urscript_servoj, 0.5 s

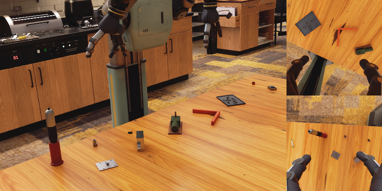R joints 127 -10 104 86 67 58 84, 449 -541 392, -32 -28 -90, -20 96 -22, 96, tips 0 -59 145, 23 103 129, 0 54 147, -23 103 129. L joints 135 14 -113 103 -69 40 -68, 476 35 344, 0 0 -100, 41 -91 0, 108, tips 0 64 146, 23 -102 129, 0 -61 147, -23 -102 129. Torso joints 705. Base. Camera 1540 -1261 660, -73 60 -32, 65 76 -6
servoj([2.2118, -0.1703, 1.8164, 1.5022, 1.1693, 1.0160, 1.4576]) # right
rq_move(60) # right
set_thumb([0.000, -0.059, 0.145]) # right
set_index([0.023, 0.103, 0.129]) # right
set_middle([0.000, 0.054, 0.147]) # right
set_ring([-0.023, 0.103, 0.129]) # right
servoj([2.3571, 0.2458, -1.9772, 1.7999, -1.2037, 0.6938, -1.1879]) # left
rq_move(38) # left
set_thumb([0.000, 0.064, 0.146]) # left
set_index([0.023, -0.102, 0.129]) # left
set_middle([0.000, -0.061, 0.147]) # left
set_ring([-0.023, -0.102, 0.129]) # left
set_torso([0.705])
set_base([0.000, 0.000, 0.0000])

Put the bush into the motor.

servoj([1.8651, -0.2590, 1.6217, 1.3168, 1.0828, 1.2685, 1.3294]) # right
rq_move(127) # right
set_thumb([0.000, -0.046, 0.145]) # right
set_middle([0.000, 0.034, 0.146]) # right
servoj([2.2851, 0.5462, -2.0350, 2.0587, -1.2336, 0.4971, -0.6809]) # left
rq_move(104) # left
set_thumb([0.000, 0.051, 0.145]) # left
set_index([0.023, -0.103, 0.129]) # left
set_middle([0.000, -0.040, 0.147]) # left
set_ring([-0.023, -0.103, 0.129]) # left
